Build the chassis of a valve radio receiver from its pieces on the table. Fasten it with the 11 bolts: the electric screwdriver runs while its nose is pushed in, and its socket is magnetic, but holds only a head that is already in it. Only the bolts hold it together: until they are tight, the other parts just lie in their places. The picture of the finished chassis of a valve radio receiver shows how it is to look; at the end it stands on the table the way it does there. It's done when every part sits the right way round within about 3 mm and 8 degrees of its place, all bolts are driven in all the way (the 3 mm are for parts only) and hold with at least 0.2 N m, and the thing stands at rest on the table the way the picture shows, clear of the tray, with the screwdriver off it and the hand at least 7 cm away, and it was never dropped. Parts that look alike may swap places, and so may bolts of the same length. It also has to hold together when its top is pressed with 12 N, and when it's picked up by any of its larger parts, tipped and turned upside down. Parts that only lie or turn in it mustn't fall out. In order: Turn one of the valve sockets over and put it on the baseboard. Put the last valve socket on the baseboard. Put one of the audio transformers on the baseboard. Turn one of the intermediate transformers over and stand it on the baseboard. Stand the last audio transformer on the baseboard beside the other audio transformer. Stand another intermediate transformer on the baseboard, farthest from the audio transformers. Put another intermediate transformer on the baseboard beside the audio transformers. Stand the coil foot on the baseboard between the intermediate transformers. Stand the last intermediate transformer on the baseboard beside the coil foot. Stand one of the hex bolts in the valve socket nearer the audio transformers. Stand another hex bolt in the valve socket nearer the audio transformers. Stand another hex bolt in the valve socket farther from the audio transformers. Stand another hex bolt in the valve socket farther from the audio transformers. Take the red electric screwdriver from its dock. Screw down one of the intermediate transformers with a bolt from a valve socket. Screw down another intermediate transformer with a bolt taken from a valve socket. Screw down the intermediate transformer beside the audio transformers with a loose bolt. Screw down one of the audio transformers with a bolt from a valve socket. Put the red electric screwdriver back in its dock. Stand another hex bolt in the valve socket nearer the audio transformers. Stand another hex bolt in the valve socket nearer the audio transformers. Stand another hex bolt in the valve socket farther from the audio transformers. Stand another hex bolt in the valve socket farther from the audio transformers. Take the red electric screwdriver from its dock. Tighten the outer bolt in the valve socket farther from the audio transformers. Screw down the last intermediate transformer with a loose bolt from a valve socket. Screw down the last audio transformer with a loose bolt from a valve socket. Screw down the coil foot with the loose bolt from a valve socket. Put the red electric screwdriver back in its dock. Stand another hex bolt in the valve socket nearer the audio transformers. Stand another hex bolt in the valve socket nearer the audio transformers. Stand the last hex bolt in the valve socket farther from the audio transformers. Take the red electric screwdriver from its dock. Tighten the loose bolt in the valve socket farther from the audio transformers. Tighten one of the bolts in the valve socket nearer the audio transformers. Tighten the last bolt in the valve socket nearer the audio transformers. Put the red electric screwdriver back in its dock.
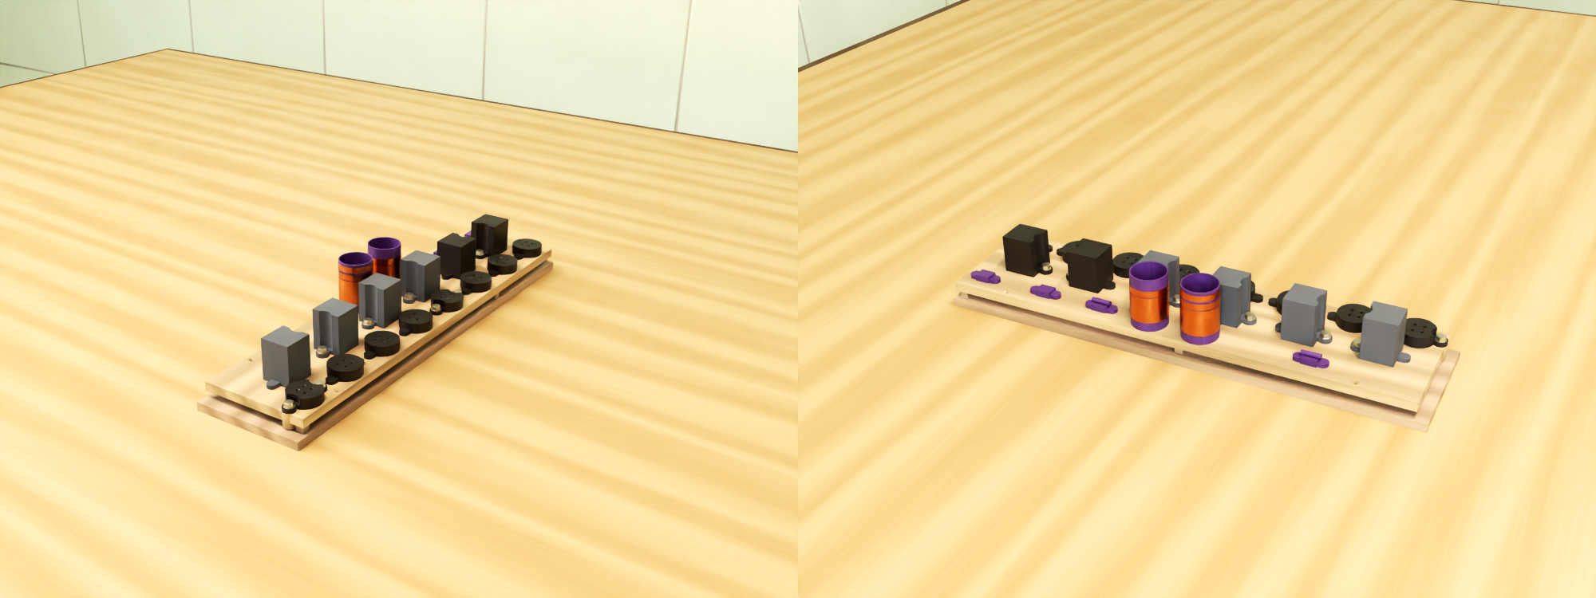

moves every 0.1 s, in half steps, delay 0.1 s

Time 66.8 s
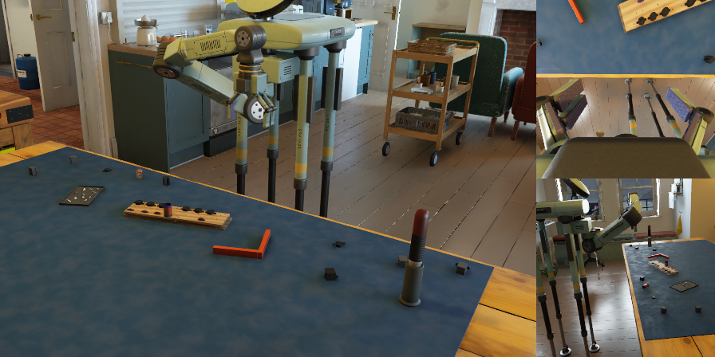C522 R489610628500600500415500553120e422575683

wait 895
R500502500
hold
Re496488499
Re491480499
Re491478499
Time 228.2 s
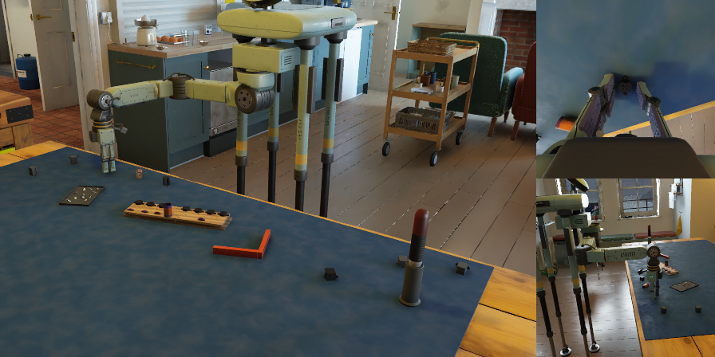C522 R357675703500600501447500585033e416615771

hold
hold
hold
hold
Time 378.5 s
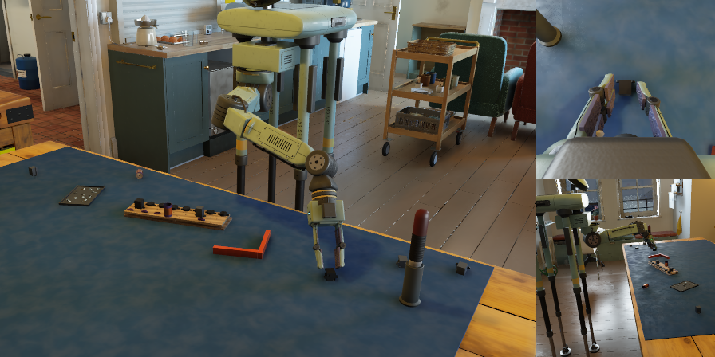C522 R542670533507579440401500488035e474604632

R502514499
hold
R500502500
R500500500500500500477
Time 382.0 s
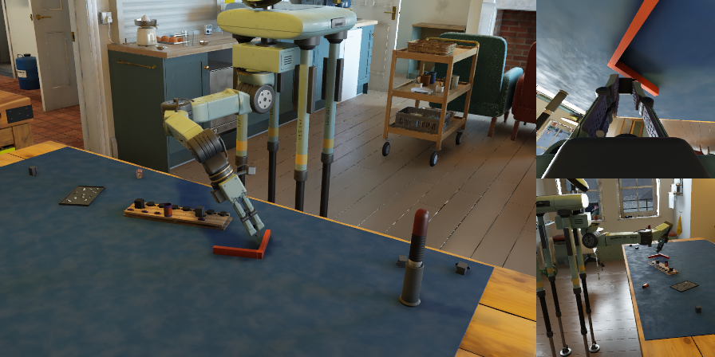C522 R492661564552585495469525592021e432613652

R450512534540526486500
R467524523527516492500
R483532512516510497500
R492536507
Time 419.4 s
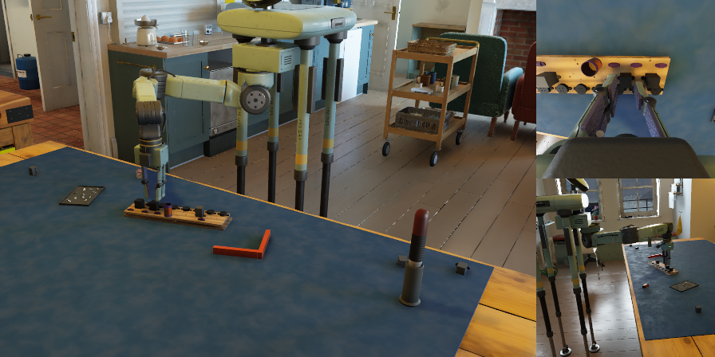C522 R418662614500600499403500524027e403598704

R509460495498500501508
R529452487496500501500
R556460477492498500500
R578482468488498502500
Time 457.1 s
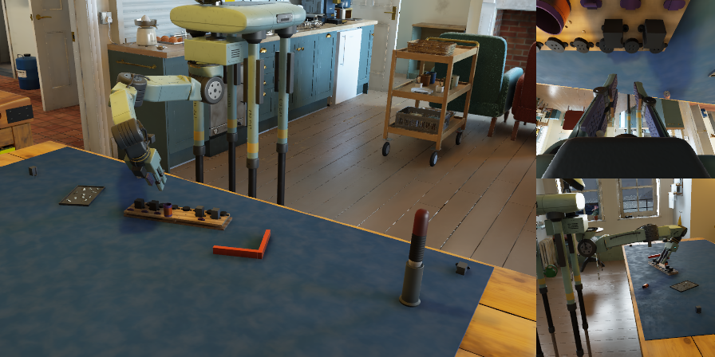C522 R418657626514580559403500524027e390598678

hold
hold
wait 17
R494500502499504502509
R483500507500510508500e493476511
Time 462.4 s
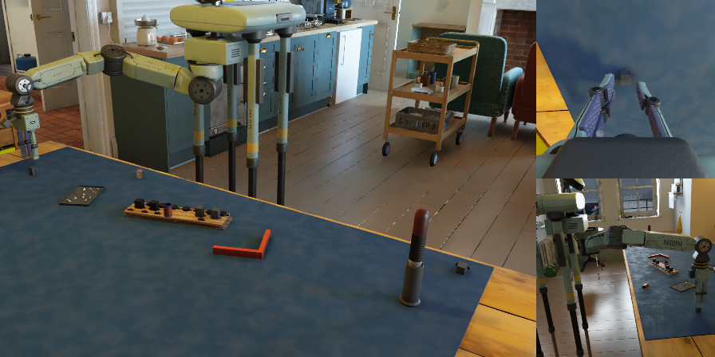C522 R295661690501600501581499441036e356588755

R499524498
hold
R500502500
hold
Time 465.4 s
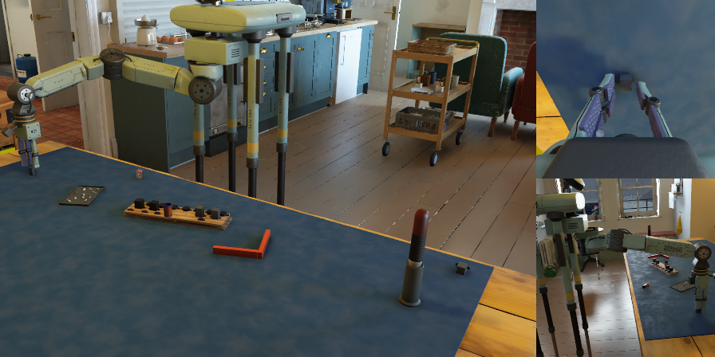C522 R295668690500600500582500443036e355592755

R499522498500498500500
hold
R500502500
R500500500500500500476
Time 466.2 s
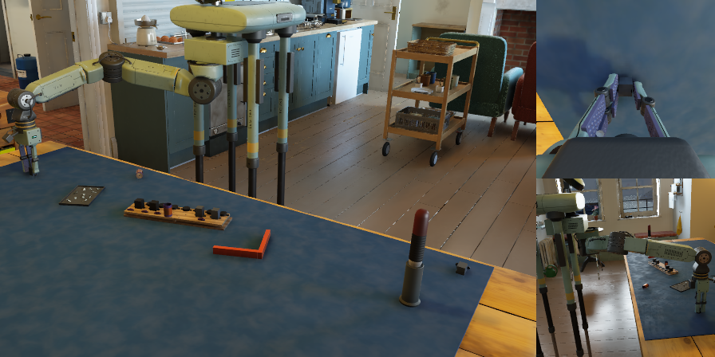C522 R295673690501600500583500444020e354594755

hold
hold
hold
hold
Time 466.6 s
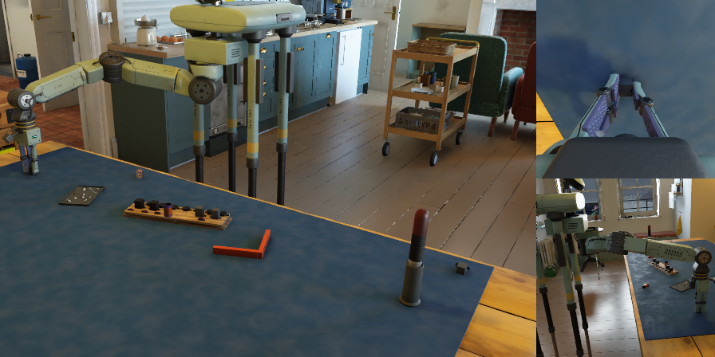C522 R295673690501600500583500444020e354594755

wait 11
R500498500
R500486500
R500468500
R506444498
R515426493
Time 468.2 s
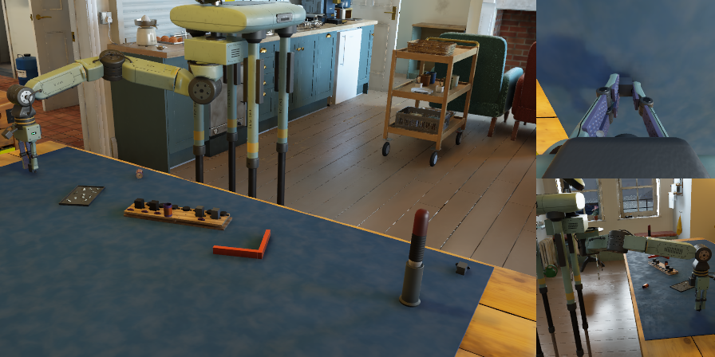C522 R295668690500600500583500444020e355592755

R541440477500498500500
R567472461500494500500
R585492451502492499500
R594496446501494498500
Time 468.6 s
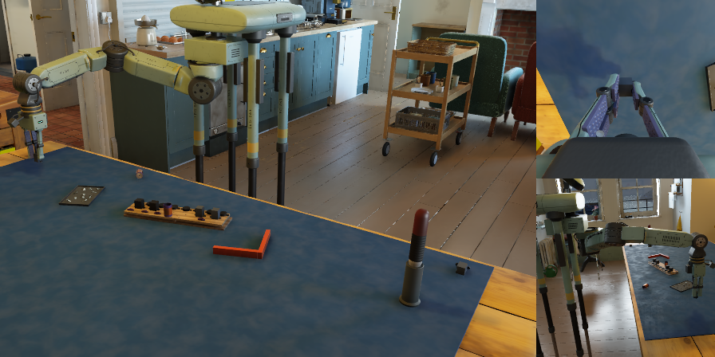C522 R306658684500600500584501446020e357584757

R594496444499494498500e503496495
R588498446499494498500
R587498448499494498500e498504486
R585496451499494498500e494514487
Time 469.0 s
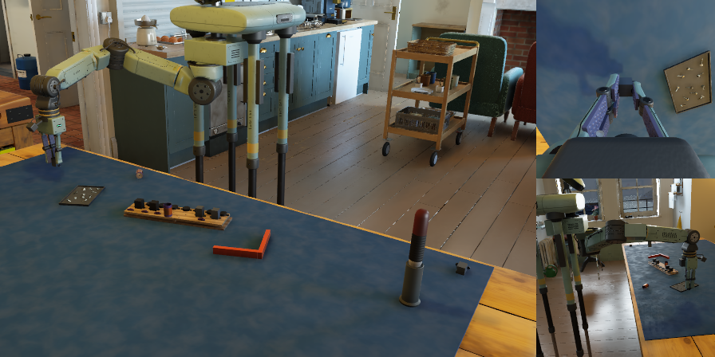C522 R325657672500600501587500450020e358581755

R587498450499492498500
R591500447499492498500
R590500445500494500500
R588502446500494500500
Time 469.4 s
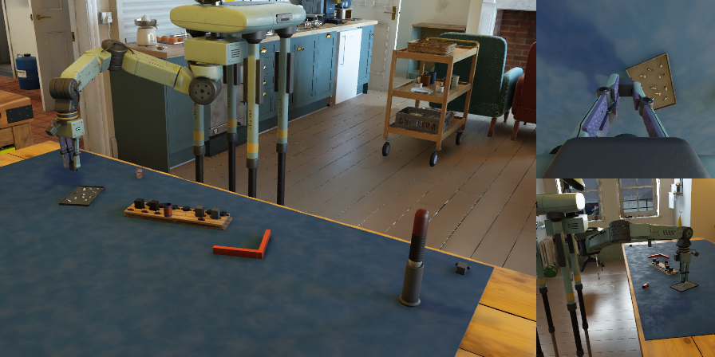C522 R345656660500600500589500455020e358582750

R586502446499494498500
R590502445499492498500
R588498446500492500500
R586494446500494500500e502522445
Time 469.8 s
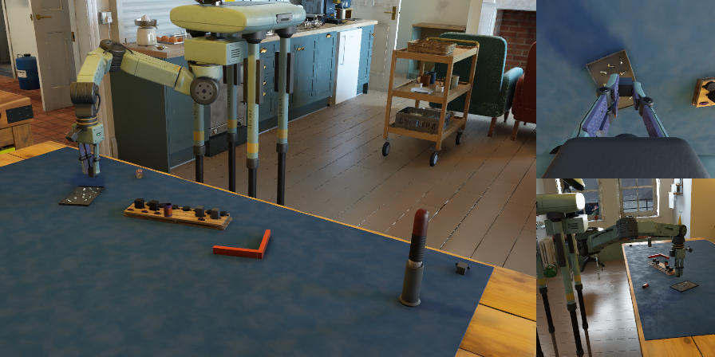C522 R364657649500600501591500459020e359581739

R586494445499494498500
R586500445499494498500e510518436
R590498445498494501500
R591498447498492501500
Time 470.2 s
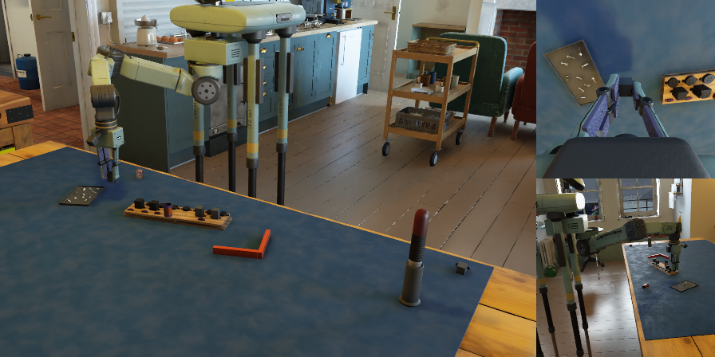C522 R383656637501600501593500464020e360584725

R589500448499492498500
R590502445499494498500
R592504445498494501500
R591504447498494501500
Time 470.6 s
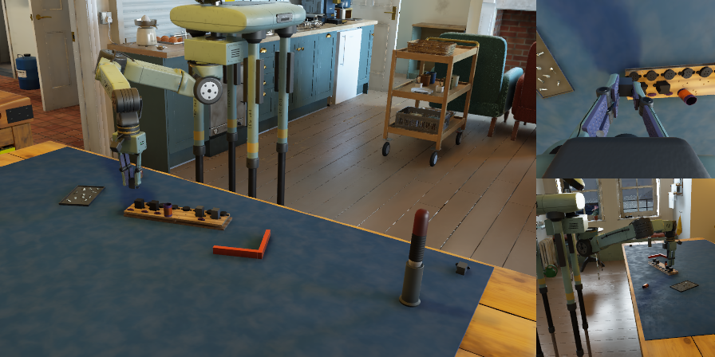C522 R403656625501600500595499469020e367585710

R589500450499494498500
R586496453499494498500
R577500458498494501500
R564510462498494501500
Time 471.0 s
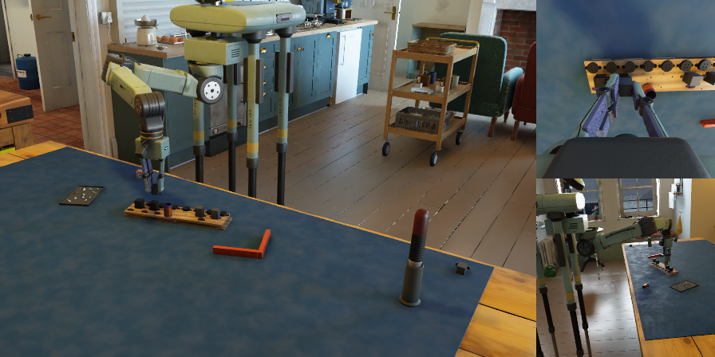C522 R422656614501600500596499473020e377586694

R544528474
R524542489
R508542500
R502536506
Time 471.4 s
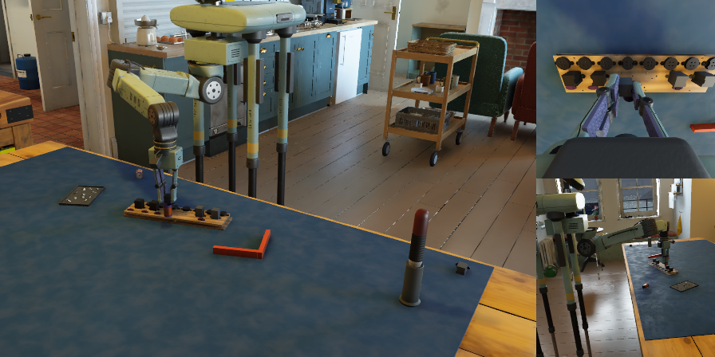C522 R430663609501600500597499475020e383589686

R499522504
hold
hold
hold
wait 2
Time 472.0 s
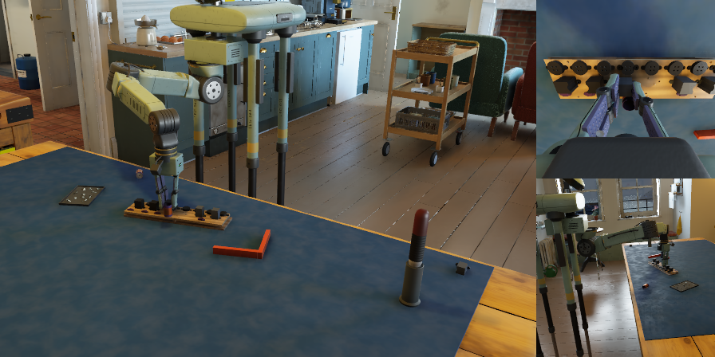C522 R430667610501600500597499475020e382591686

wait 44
R501502502501500502500
R501506502501500504500
R500506500
hold
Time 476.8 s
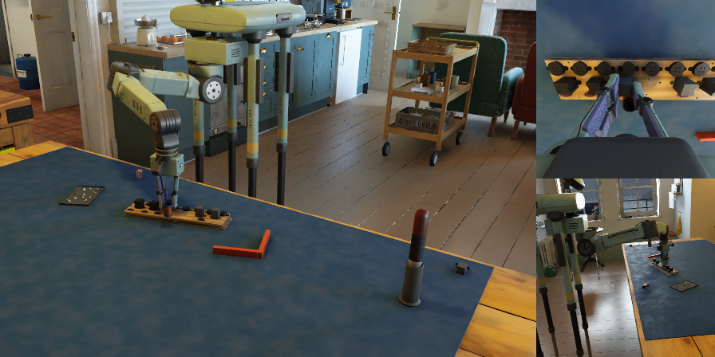C522 R430667610499600500597501475020e383591685

R498502499
R498502501
R500504500
hold
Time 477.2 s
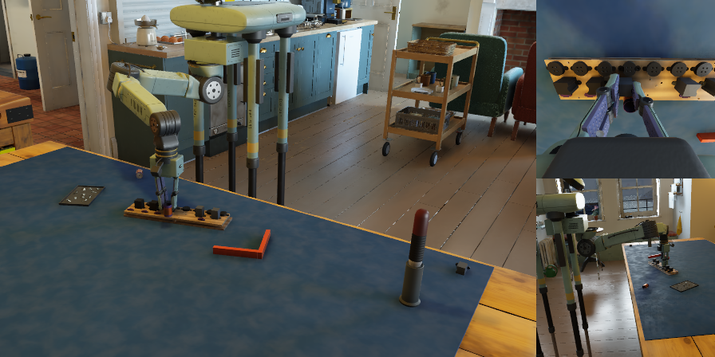C522 R430668610499600500597501475020e383591686

R500502500
R500504500
hold
R500504500
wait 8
R500502500500500500514
R500502500500500500506
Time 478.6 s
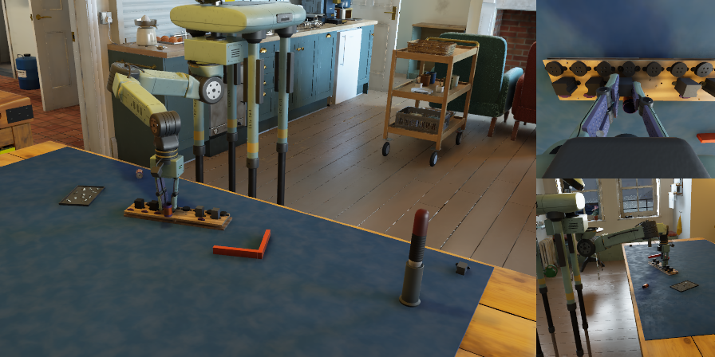C522 R430668610499600500597501475020e383592685

hold
hold
R500494500
R500482500
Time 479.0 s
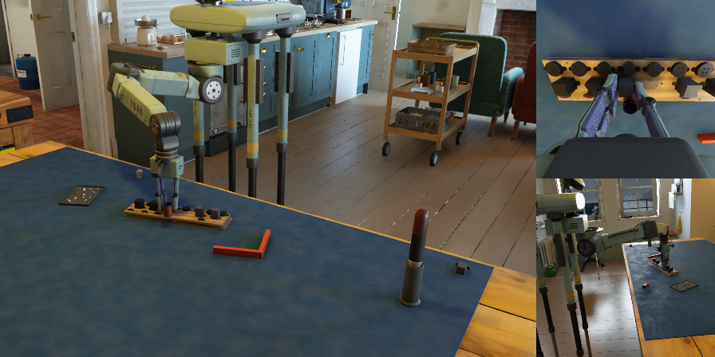C522 R430668610500600500597501475026e383592685

R500472500
R501470502
R501476502
R500488500
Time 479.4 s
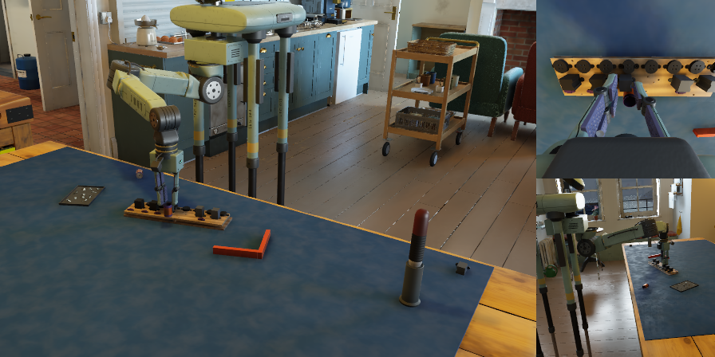C522 R430663610499600500597501475026e383589686

hold
hold
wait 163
R500498500
R500486500
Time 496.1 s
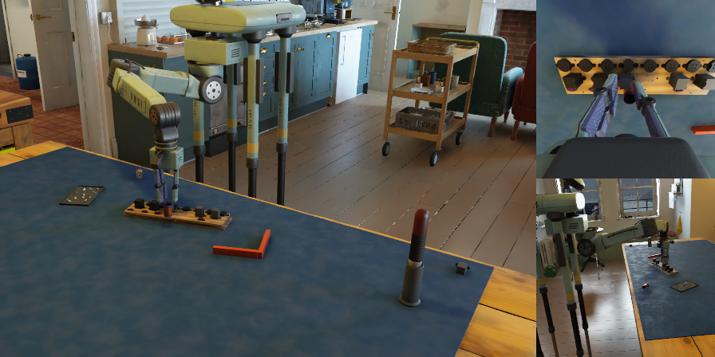C522 R430662610499600500597501475026e383589686

R499470502500498500512
R490456516500496500500
R483450534500494500500
R471464555498490501500
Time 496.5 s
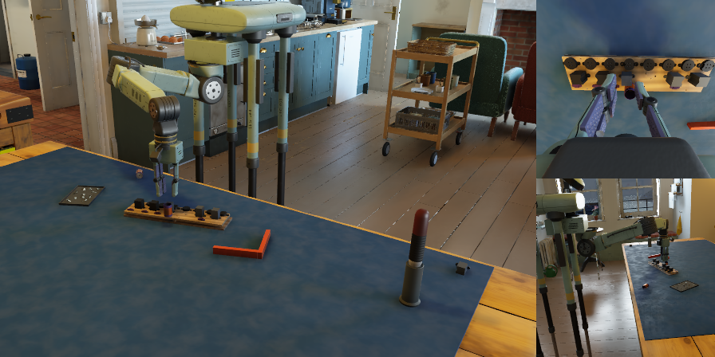C522 R429656612499600500597501476034e382586688

R461486572496488499500
R455500585498486499500
R458502588498484499500
R459502590498484499500
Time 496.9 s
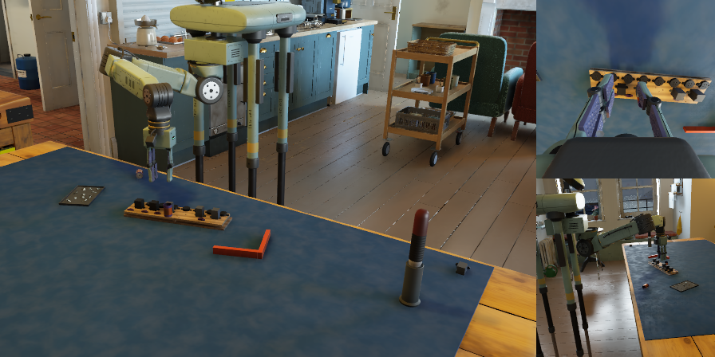C522 R421651626499600497599500485038e372581703

R457498591498484499500
R454500587498486499500
R453506585498486499500
R455508587498484499500e471516605
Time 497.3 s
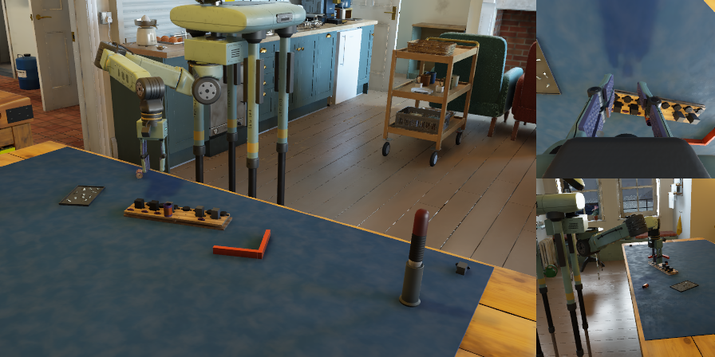C522 R412651646500600494600499496038e362579725

R459504590498484501500
R457500591498486501500
R455498585498486501500
R457500584498484501500
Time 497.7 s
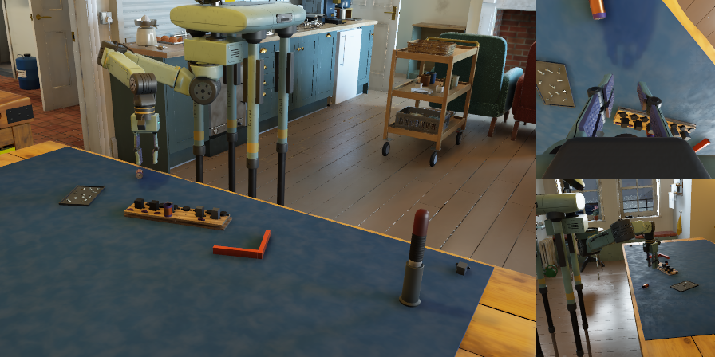C522 R402652665501600491600500508038e358582749

R461502583498484499500
R465508578498488499500
R468516566498490501500
R476526545
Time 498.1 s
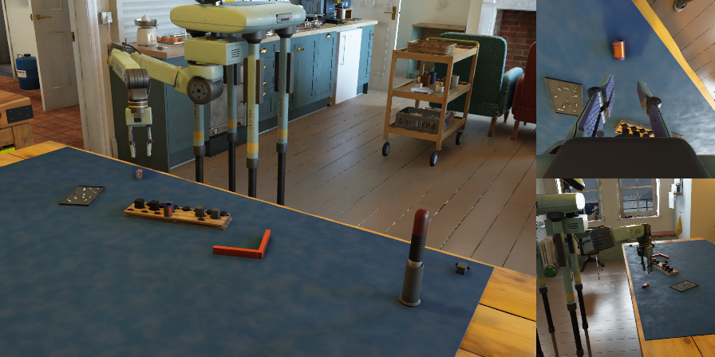C522 R394653683503599488598500519038e360587775

R485534527500496500500
R493542512
R497544505
R498540501
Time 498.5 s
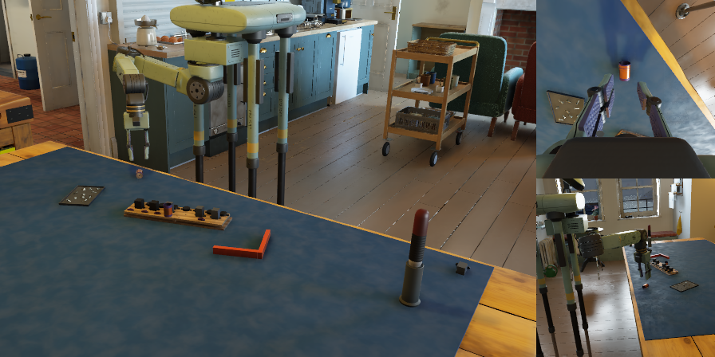C522 R390660690503599487597500522038e362593785

R500532500
R501518502
R501506502
R500500500
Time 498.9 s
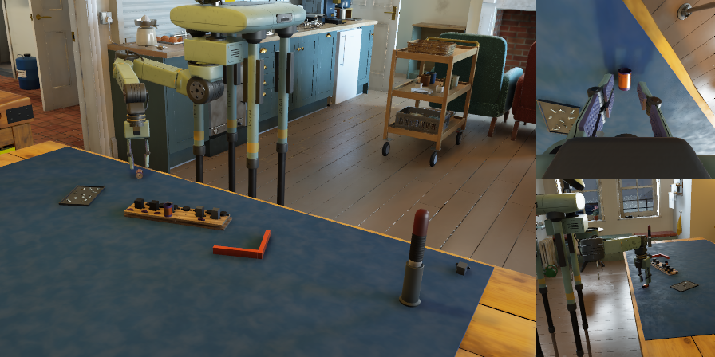C522 R390667691503599487597500522038e361596784

hold
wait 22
R499506498
R499516496
R499522496
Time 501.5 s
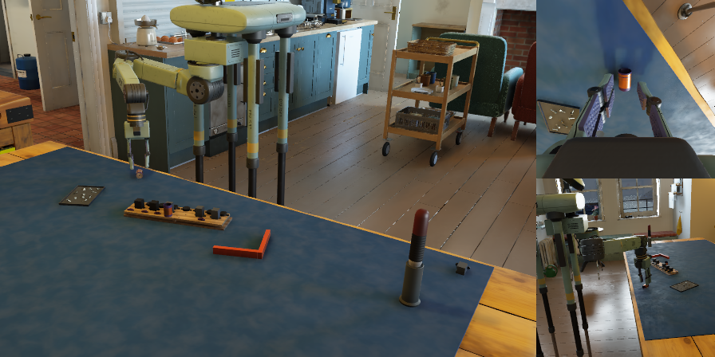C522 R390667691503599487598500522038e361596784

R499524498
R500522500
R502520499
R502512499
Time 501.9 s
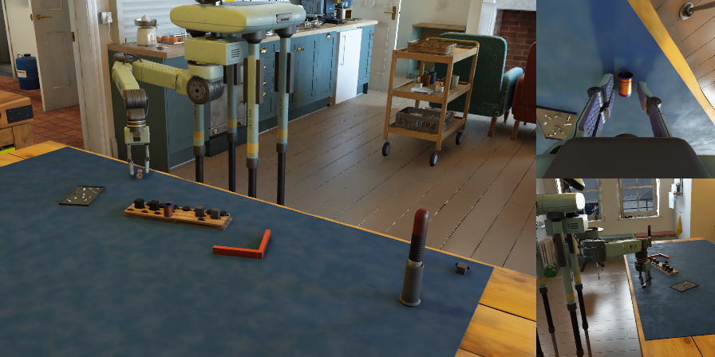C522 R390672690503599488598500522038e360598783

hold
R500500500
R500500500500500500477
hold
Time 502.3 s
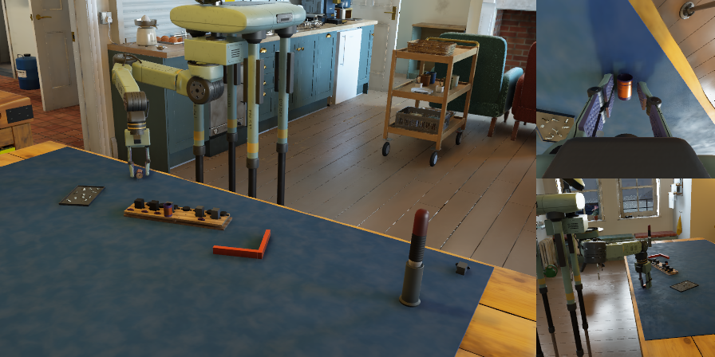C522 R390674690503599487597500522038e360599782

hold
hold
hold
hold
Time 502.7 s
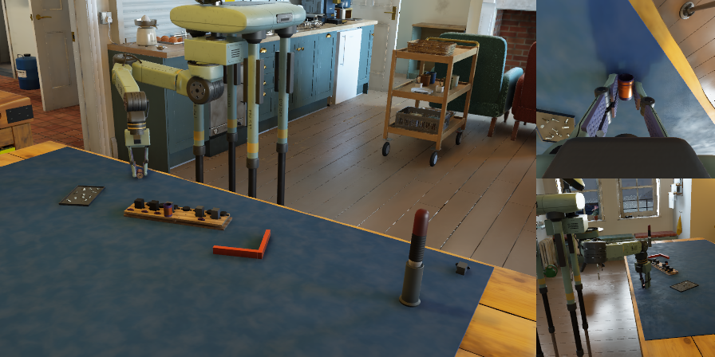C522 R390674690503599487597500522024e360599782

hold
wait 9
R500498500
R500488500
R500476500
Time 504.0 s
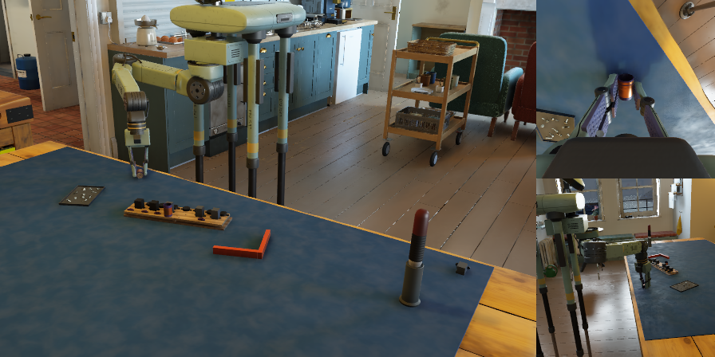C522 R390673690503599487597500522023e360599782

R507470488501488502500
R514470471502474501500
R523482451502460499500e478504436
R532492440502446499500
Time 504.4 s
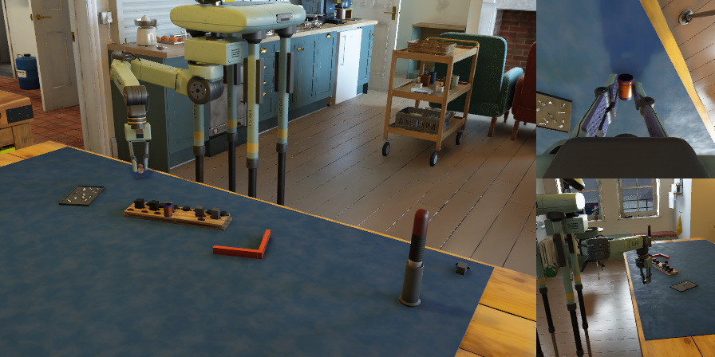C522 R392667686503599489594501535023e359596779

R534498433500440500500
R533500431498440501500
R531500438498446499500
R526500448498456499500
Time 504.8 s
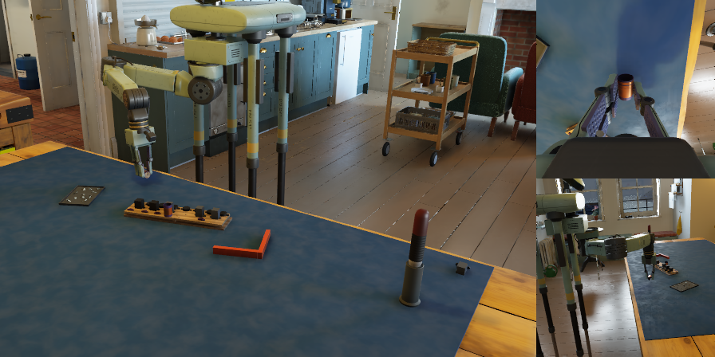C522 R399667671508599492570500572023e354598759

R517510466498470499500
R509522481498482499500
R501526491
R501524498500498500500
